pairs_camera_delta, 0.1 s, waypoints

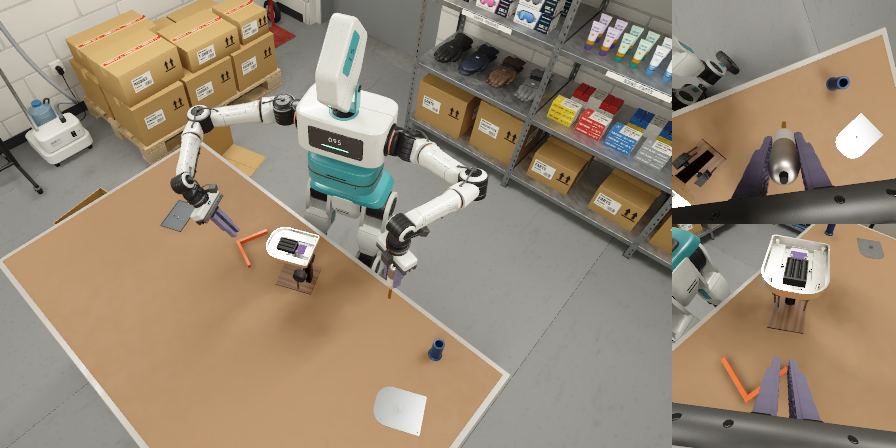R -368 28 1778, 55 63 55, -29 76 -59, 12. L 174 169 1524, 0 62 79, 56 65 -51, 33. Base. Camera 1615, 0 -61 -79

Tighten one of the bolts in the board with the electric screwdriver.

R: position x=+1 y=+0 z=+1 | L: position x=-59 y=-44 z=+8 rotation rx=+0.5 ry=+6.8 rz=+9.4 grip=-33 | base forward=+0 left=+0 turn_left=+0.0
